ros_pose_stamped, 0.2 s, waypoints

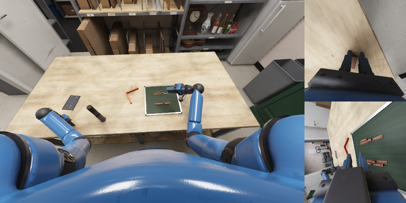R 588 -164 139, 44 71 -55, -1 -61 -79, 24. L 378 615 12, -1 0 -100, -72 69 0, 24. Base. Camera 98 -4 786, 52 -3 -86, -6 -100 0
right_pose: {position: {x: 0.5882, y: -0.1638, z: 0.1391}, orientation: {x: -0.876, y: 0.103, z: -0.199, w: 0.428}}
right_gripper: {position: 0.0239}
left_pose: {position: {x: 0.3783, y: 0.6148, z: 0.0122}, orientation: {x: 0.394, y: -0.919, z: -0.001, w: 0.003}}
left_gripper: {position: 0.0239}
base: {forward: 0.0000, left: 0.0000, turn_left: 0.000}

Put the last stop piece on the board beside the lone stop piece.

right_pose: {position: {x: 0.5884, y: -0.1636, z: 0.1390}, orientation: {x: -0.876, y: 0.102, z: -0.199, w: 0.428}}
left_pose: {position: {x: 0.3785, y: 0.6149, z: 0.0108}, orientation: {x: 0.394, y: -0.919, z: -0.001, w: 0.004}}
left_gripper: {position: 0.0000}
